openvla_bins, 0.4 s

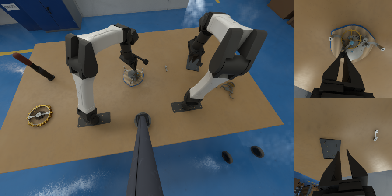R 296 -246 657, -1 19 98, -100 5 -2, 21. L -85 -204 692, 0 36 93, -61 73 -29, 11. Camera 621, 0 -39 -92

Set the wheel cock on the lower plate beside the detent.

128 128 128 128 128 128 74 128 129 130 127 127 127 4
